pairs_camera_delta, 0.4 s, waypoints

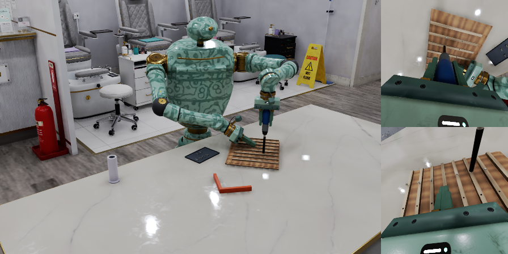R 312 84 1876, 86 51 0, -22 36 -91, 0. L 347 -19 1741, 1 93 37, -97 -8 21, 34. Base. Camera 816, 0 -93 -38

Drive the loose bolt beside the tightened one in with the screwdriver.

R: position x=-1 y=+10 z=+3 rotation rx=+0.6 ry=-0.3 rz=+1.4 | L: position x=+0 y=+10 z=+2 rotation rx=+0.2 ry=-0.1 rz=+0.2 grip=-34 | base forward=+0 left=+0 turn_left=+0.0
